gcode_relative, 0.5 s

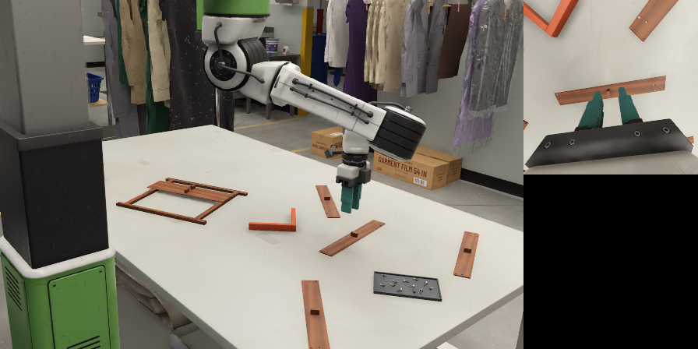R 697 -40 82, -1 0 -100, 98 20 -1, 30. Base. Camera -412 -981 644, 61 73 -32, 77 -64 3

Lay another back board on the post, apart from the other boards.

M100 (base) 0.7 -27.0 0.1
